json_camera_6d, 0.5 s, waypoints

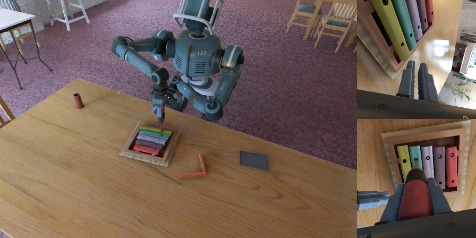R -88 -35 1144, -4 73 68, -18 67 -72, 35. L -133 -43 1289, -59 80 -8, -47 -43 -77, 8. Base. Camera 1718, 3 -74 -67
{"right": {"position": [-0.088, -0.035, 1.144], "rotation": [0.982, 0.154, -0.105, -0.182, 0.667, -0.722], "gripper": 0.035}, "left": {"position": [-0.133, -0.043, 1.289], "rotation": [0.651, 0.421, -0.632, -0.474, -0.425, -0.771], "gripper": 0.008}, "base": [0.000, 0.000, 0.000]}

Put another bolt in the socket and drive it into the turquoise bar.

{"right": {"position": [-0.088, -0.036, 1.143], "rotation": [0.982, 0.154, -0.106, -0.182, 0.668, -0.722], "gripper": 0.000}, "left": {"position": [-0.151, -0.016, 1.280], "rotation": [0.382, 0.000, -0.924, -0.807, -0.486, -0.334], "gripper": 0.009}, "base": [0.000, 0.000, 0.000]}
